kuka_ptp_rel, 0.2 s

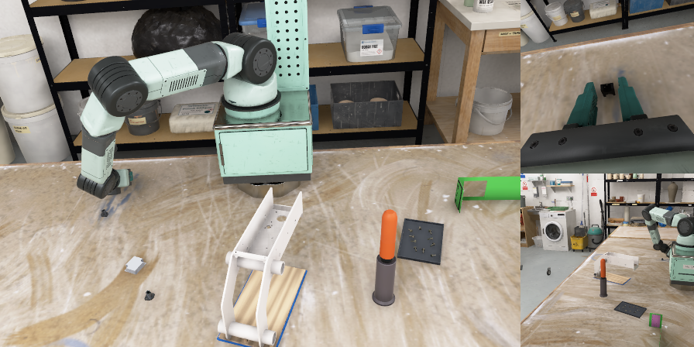R joints 42 78 -28 99 -31 45 -30, -6 -443 791, -87 -4 -50, -4 100 0, 33. Camera 1247 88 1579, -84 -8 -54, -4 100 -8

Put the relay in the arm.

PTP_REL {A1 0.07, A2 0.54, A3 0.13, A4 -0.42, A5 0.09, A6 -0.03, A7 0.17}
